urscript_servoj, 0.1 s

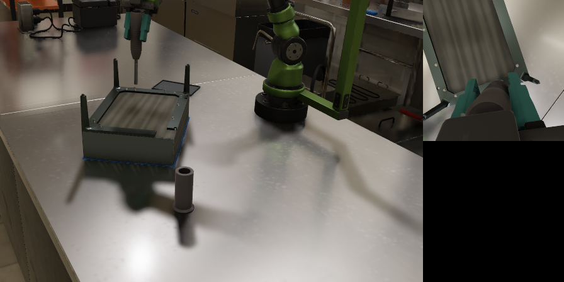R joints 16 19 -21 87 9 87 -115, 432 -161 249, 31 31 -90, 70 -71 0, 37. Camera 977 1098 604, -49 -75 -44, -85 52 5
servoj([0.2758, 0.3368, -0.3645, 1.5234, 0.1529, 1.5110, -2.0110])
rq_move(156)

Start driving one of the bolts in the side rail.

servoj([0.2773, 0.3429, -0.3631, 1.5281, 0.1609, 1.5002, -2.0128])
rq_move(184)
